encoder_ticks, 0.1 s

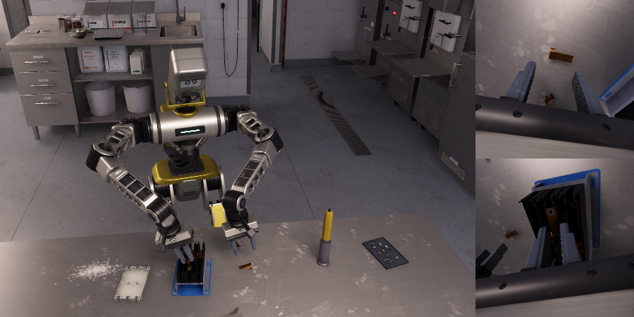R joints 101 25 -119 68 -55 59 45, 567 -111 873, 5 33 -94, -24 -91 -33, 16. L joints 98 7 -119 59 -75 79 47, 550 91 849, 0 18 -98, -2 -98 -18, 52. Torso joints 350. Base. Camera 1674 -261 1864, -84 24 -49, 28 96 0
3203,2333,696,2819,1424,2721,2563,16,3167,2124,699,2716,1194,2950,2581,52,350,0,0,2048

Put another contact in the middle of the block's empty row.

3205,2303,684,2793,1418,2748,2575,10,3167,2125,699,2715,1194,2950,2581,52,350,0,0,2048
